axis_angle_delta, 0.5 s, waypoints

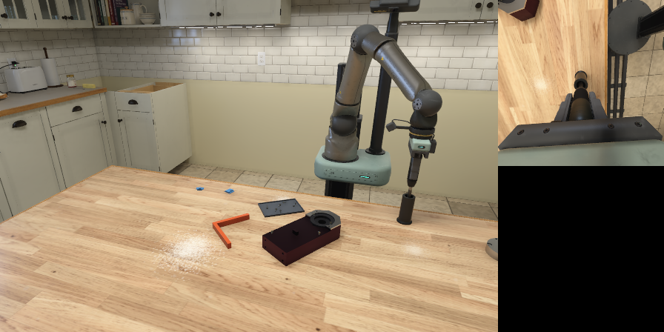R 441 253 177, 0 -1 -100, -100 0 0, 30. Base. Camera 1518 95 608, -87 -32 -38, -34 94 -2

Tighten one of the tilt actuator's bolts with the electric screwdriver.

position: 2.2 -2.6 6.8; gripper: 0.0
